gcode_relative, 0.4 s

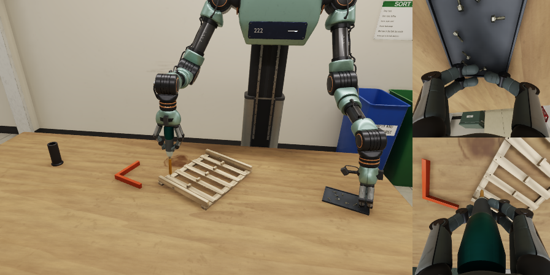R 453 -385 152, 1 -2 -100, -4 100 -2, 21, tips 0 -20 145, 12 19 146, -12 17 146. L 510 329 6, 16 13 -98, -89 44 -9, 9, tips 0 14 129, 12 -13 131, -12 -12 130. Base. Camera 1306 -138 605, -90 -11 -43, -13 99 1

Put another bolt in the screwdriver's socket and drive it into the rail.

T1 G91 G1 X-2.1 Y-1.6 Z-1.9 A0.0 B0.0 C0.0 S5.9
